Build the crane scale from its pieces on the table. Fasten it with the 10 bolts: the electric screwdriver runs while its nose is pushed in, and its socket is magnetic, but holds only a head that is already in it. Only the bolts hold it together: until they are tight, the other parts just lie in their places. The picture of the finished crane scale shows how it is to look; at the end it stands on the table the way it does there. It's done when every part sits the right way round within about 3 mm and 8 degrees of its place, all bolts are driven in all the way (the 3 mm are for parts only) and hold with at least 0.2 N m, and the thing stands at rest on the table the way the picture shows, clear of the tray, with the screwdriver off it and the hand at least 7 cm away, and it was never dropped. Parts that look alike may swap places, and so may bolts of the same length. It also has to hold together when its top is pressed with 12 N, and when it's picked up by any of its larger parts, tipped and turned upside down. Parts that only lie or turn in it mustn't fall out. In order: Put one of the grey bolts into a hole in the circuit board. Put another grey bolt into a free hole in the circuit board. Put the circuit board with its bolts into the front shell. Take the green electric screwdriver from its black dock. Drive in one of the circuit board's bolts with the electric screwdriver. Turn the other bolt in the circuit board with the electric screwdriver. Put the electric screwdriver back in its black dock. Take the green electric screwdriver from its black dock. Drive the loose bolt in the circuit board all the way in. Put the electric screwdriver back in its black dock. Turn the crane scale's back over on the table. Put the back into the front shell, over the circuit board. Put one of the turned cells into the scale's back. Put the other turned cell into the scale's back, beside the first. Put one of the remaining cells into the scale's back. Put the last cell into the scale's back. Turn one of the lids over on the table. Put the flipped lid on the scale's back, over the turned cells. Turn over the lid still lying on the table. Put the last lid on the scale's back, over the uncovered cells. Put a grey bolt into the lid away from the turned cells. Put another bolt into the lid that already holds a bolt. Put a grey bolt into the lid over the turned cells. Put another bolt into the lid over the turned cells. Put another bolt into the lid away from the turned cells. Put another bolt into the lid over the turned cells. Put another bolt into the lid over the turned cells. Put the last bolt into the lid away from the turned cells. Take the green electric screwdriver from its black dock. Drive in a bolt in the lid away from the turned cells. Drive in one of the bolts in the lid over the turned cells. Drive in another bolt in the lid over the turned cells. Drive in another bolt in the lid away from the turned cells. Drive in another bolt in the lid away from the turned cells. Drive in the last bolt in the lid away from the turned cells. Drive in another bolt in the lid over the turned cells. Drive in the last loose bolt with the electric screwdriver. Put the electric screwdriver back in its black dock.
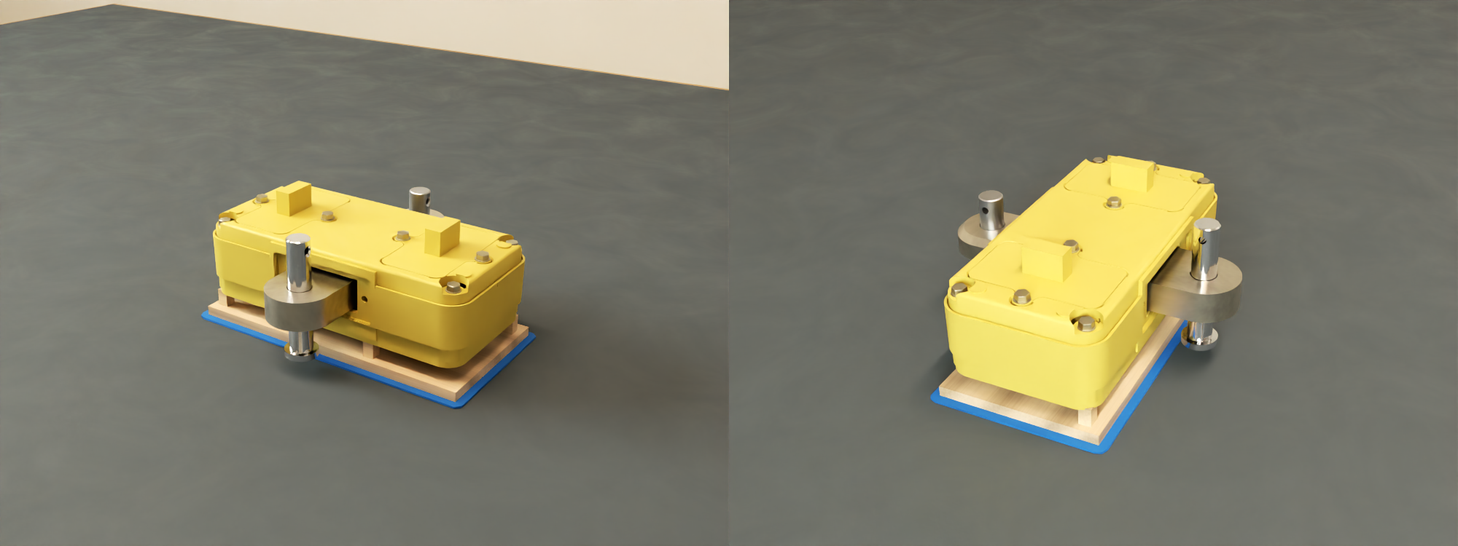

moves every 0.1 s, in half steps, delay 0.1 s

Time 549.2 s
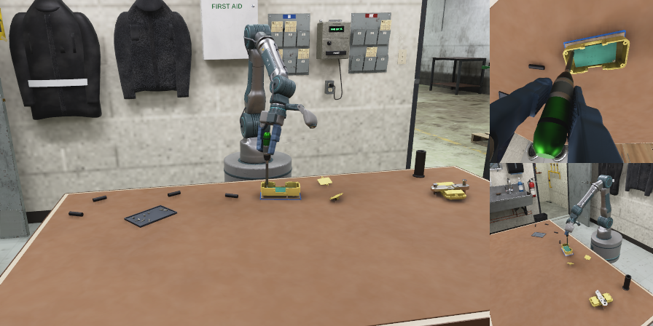C516 R520597608479591465585500447030e512491711

R500502502
R500500502
R498500504
R498500504
R500496502
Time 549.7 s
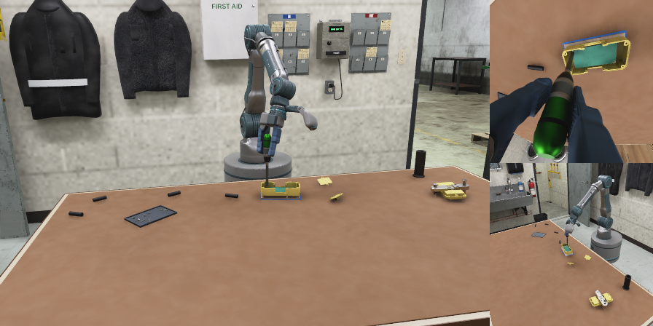C516 R520599608479591465585500448030e512491710

hold
hold
hold
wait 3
R500498504
R502500504
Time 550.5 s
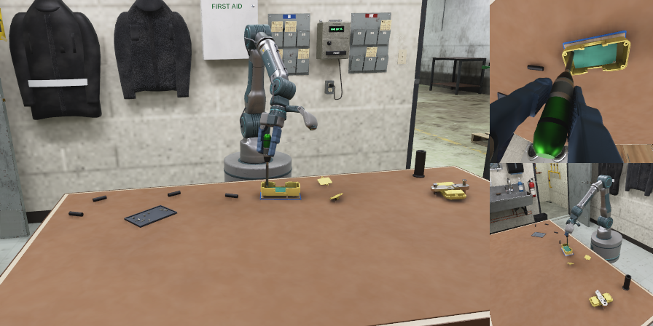C516 R520599608479591465585500448030e512491710

R502504504
R504506504
hold
R500502504
R496500506
